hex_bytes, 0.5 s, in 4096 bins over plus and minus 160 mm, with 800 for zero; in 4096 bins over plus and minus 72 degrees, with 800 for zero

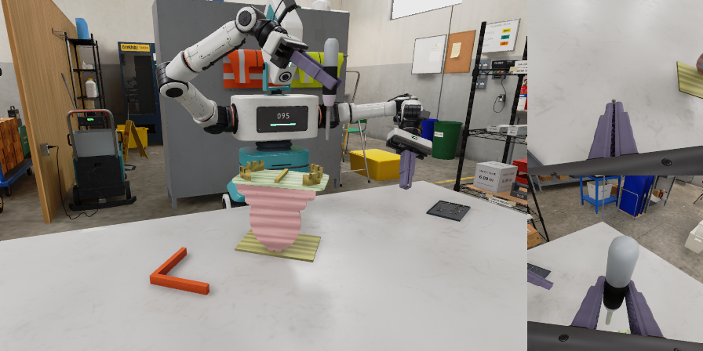R 158 1 789, 73 56 -39, -48 1 -88, 32. L 415 288 930, -26 72 -64, -94 -35 -2, 2. Base. Camera 409, 0 27 96, 100 0 0

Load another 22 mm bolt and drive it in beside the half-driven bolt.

7EB4548068067F5801FFF8E5D6B80B5CB9C3A6CFF4800800800
